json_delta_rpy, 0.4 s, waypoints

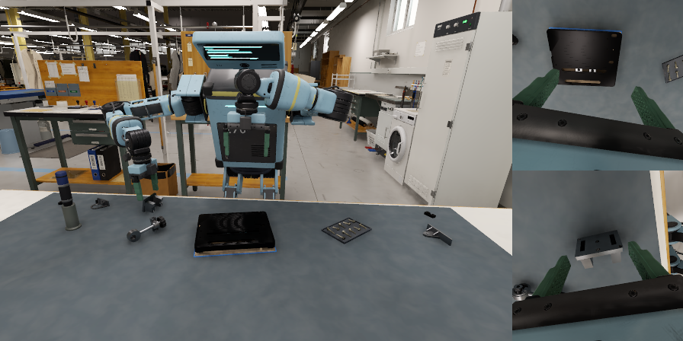R 380 -356 828, 2 6 -100, -98 18 0, 88. L 497 37 1035, 0 -1 -100, 0 100 -1, 110. Base. Camera 1337 122 1271, -94 -6 -33, -7 100 1

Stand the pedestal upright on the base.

{"right": {"position": {"x": -0.8, "y": 0.1, "z": -41.8}}, "left": {"position": {"x": -0.4, "y": 0.0, "z": 0.0}}, "base": {"forward": 0.0, "left": 0.2, "turn_left": 0.0}}
